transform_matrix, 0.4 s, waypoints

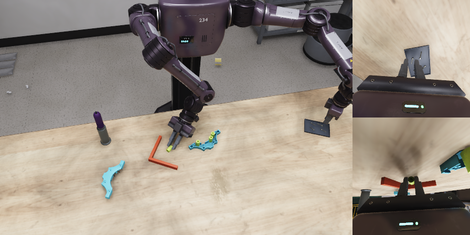R 482 -131 17, 50 -50 -71, 71 71 0, 16. L 437 593 51, -2 -3 -100, 79 -61 0, 16. Base. Camera 1183 -183 1108, -62 6 -79, 10 99 0
right matrix: -0.499 0.709 0.498 0.482 0.500 0.705 -0.503 -0.131 -0.708 -0.001 -0.706 0.017; gripper: 0.016
left matrix: 0.611 0.791 -0.023 0.437 0.791 -0.612 -0.027 0.593 -0.035 -0.002 -0.999 0.051; gripper: 0.016
base: 0.000 0.000 0.000

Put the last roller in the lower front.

right matrix: -0.499 0.712 0.494 0.482 0.517 0.702 -0.490 -0.130 -0.696 0.011 -0.718 0.031; gripper: 0.000
left matrix: 0.611 0.791 -0.023 0.437 0.791 -0.612 -0.025 0.593 -0.034 -0.003 -0.999 0.051
base: 0.000 0.000 0.001
